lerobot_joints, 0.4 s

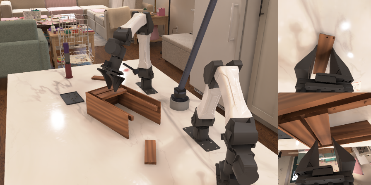R joints 45 4 99 49 102 22, 335 -55 893, 46 17 -87, -34 94 0, 45. L joints -72 29 96 67 93 -13, 133 585 778, -10 -17 -98, -86 51 0, 43. Camera 699 1231 1443, -33 -86 -40, -93 36 0
{"right_j1.pos": 44.6, "right_j2.pos": 4.4, "right_j3.pos": 99.3, "right_j4.pos": 49.2, "right_j5.pos": 101.6, "right_j6.pos": 21.6, "right_grip.pos": 61, "left_j1.pos": -72.3, "left_j2.pos": 28.5, "left_j3.pos": 95.6, "left_j4.pos": 67.0, "left_j5.pos": 92.5, "left_j6.pos": -13.0, "left_grip.pos": 57}

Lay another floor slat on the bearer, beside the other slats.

{"right_j1.pos": 42.5, "right_j2.pos": 5.8, "right_j3.pos": 94.4, "right_j4.pos": 47.2, "right_j5.pos": 94.3, "right_j6.pos": 30.9, "right_grip.pos": 73, "left_j1.pos": -72.3, "left_j2.pos": 28.5, "left_j3.pos": 95.6, "left_j4.pos": 67.0, "left_j5.pos": 92.5, "left_j6.pos": -13.0, "left_grip.pos": 43}
